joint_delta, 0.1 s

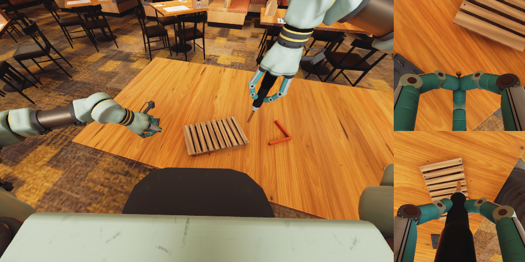R joints 107 43 -82 109 -119 130 49, 442 -202 326, 2 0 -100, -89 45 -1, 22, tips 0 -20 146, 14 8 146, -19 11 146. L joints 77 62 -90 126 -125 62 -63, 450 190 114, 29 -43 -86, -43 -86 28, 0, tips 0 7 132, 7 -4 133, -7 -4 133. Torso joints 334. Base. Camera 98 2 599, 59 1 -81, 2 -100 0

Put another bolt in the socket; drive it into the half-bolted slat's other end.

R513404509450512502505485t498522488i481489487m525483483 L410562554484690226339500t500497498i496504497m505503497 B500500500
